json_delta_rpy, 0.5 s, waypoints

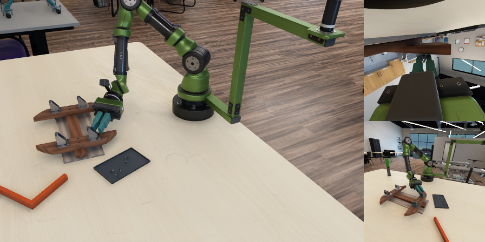R 401 59 64, 63 74 -22, -77 64 -4, 13. Camera 602 977 674, -42 -74 -54, -88 47 3

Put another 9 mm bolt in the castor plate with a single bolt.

{"arm": {"position": {"x": -3.6, "y": -2.9, "z": 1.9}, "rotation": {"roll": 0.0, "pitch": -0.1, "yaw": 0.0}}}
